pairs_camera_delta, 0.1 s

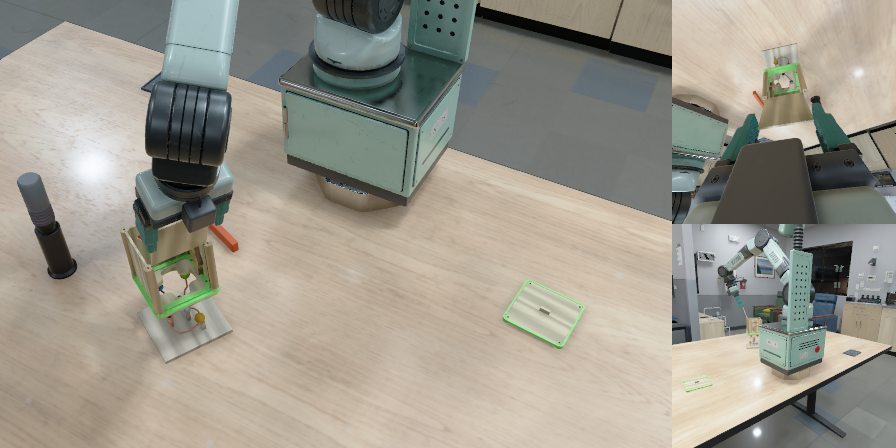R -187 1 862, -22 43 88, -84 37 -39, 77. Camera 893, 1 -72 -70

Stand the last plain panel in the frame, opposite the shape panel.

position x=-2 y=-1 z=+4 rotation rx=-0.5 ry=-0.4 rz=+0.4 grip=-10
